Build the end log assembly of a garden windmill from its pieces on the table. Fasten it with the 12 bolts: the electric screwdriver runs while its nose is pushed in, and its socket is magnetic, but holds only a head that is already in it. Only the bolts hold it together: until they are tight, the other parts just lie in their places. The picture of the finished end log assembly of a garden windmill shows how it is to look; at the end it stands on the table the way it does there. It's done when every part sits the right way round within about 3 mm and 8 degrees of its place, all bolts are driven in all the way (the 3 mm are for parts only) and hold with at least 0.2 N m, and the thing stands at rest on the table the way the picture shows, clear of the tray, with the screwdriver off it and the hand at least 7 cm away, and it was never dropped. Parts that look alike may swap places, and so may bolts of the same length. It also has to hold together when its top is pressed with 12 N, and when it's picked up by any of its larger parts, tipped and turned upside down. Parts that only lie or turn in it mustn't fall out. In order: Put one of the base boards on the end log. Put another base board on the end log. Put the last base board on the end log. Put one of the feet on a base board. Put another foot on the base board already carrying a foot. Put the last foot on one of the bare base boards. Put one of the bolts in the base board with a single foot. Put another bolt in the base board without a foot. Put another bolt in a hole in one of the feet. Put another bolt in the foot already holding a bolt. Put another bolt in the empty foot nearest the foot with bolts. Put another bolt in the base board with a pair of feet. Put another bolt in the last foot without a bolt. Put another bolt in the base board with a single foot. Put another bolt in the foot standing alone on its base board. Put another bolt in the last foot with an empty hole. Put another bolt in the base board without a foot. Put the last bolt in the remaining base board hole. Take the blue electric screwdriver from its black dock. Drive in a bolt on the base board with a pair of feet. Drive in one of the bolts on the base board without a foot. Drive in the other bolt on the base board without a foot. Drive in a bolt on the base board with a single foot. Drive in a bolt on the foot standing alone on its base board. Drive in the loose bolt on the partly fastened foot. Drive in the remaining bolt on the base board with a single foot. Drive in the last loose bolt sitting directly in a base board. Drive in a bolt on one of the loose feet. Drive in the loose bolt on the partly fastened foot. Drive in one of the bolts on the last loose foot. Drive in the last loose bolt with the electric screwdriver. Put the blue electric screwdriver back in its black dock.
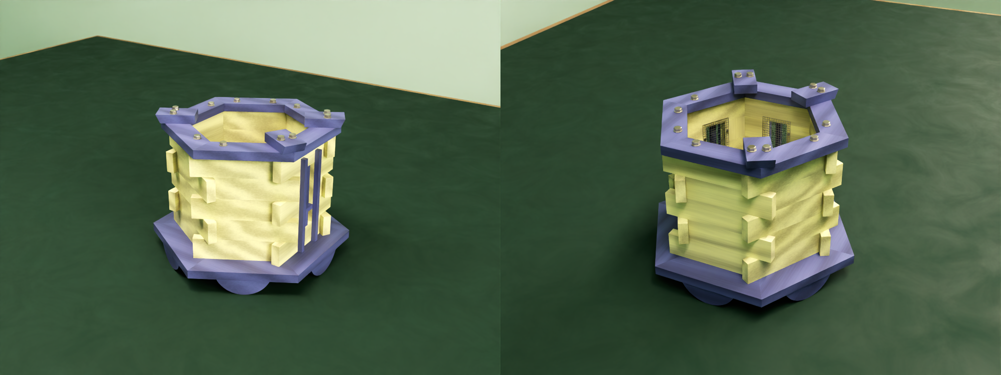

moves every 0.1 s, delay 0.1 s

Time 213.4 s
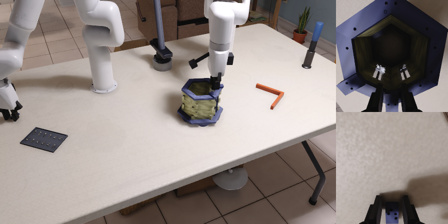C538 R338702492500600500402500520028e409571523 L544668504499600501492499600027e566568600

hold
hold
hold
hold
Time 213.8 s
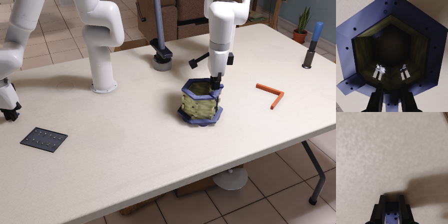C538 R337702492500600500402500520020e408571523 L544668504499600501492499600027e566568600

R500500500500500500490
hold
hold
hold
hold
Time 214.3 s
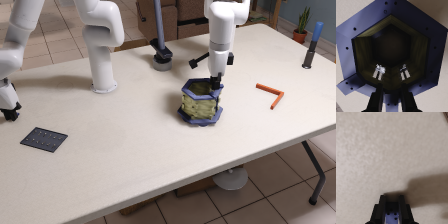C538 R337702492500600500402500520020e408571523 L544668504499600501492499600027e566568600

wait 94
R500497500 L500497500
R500487499 L500487500
R503477499500499500500 L500477500499500501500
R512473500500496500500 L500472500497499506500
R525477502500492499500 L500474502496497512500
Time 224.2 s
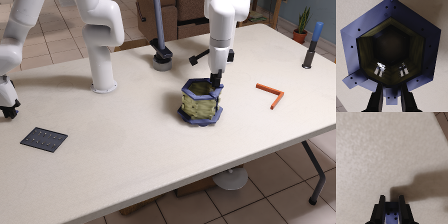C538 R338697492500600499402500519020e410569528 L544663503498600500492500600027e567567602

R537480502500488498500 L500475502494496518500
R547482504501485497500 L498475501493495523505
R553482504501483498500 L499476502492494526500
R553482504501482498500 L499475502491494527500
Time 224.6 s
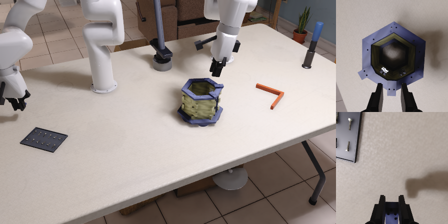C538 R352688493502600500400502504020e412564551 L544653504476597492486505599027e570565611

R552481504501482498500 L498475503490494527500
R551481505501483497500 L499476502491494527500
R551480504500483497500 L500475502491494527500
R551481504500483497500 L500475503492495527500
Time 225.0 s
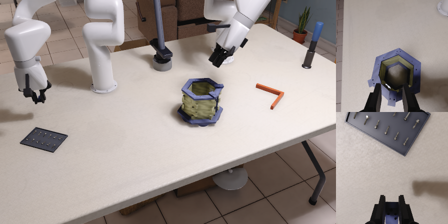C538 R373681495504600501402504479020e414568577 L543642505443579476475511596032e574564621

R552480503500482497500 L501475505492495528500
R553482504501483497500 L502480508493496528503
R554481504501483497500 L505486513494497528500
R554482505500483497500 L506493517494498528500
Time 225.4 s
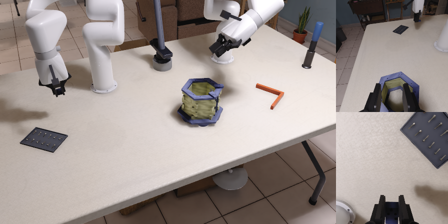C538 R394673497506600502411506456020e414576594 L543632507421549464464510593032e576564627

R553481505500483496500 L505499520494499527496
R554482505500483496500 L505502519494499526500
R554481504500482495500 L504505515496499521500
R553482504501483492500 L502504510497500515507
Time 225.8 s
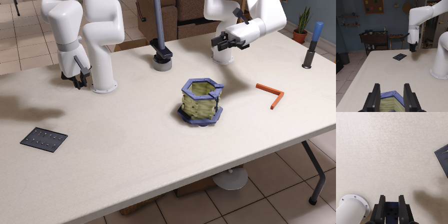C538 R416665499508600503424508435020e407584602 L546630514410514459459503591035e578564626

R554481503501483489500 L501504506498501508500
R554482503501483486500
R555481503501483482500
R556480503501484478500
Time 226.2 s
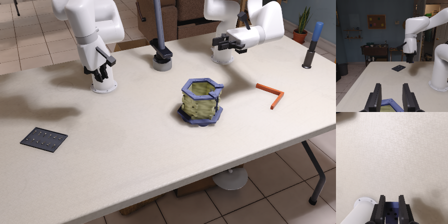C538 R437658501519598506443516419020e397585599 L546632517409500458458501591032e578564622

R555480503502484476500
R554481504502484475500
R555482505502485474500
R554483506502486475500
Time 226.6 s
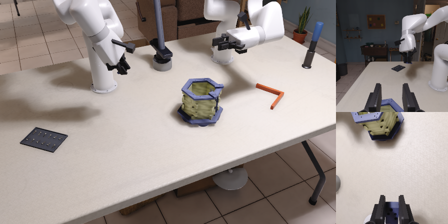C538 R460650503545588516471532410020e388583589 L546632517409500458458501591032e578564621

R555481505501486474500
R555479504499487473500
R554479503498490473500
R554480503497491473500
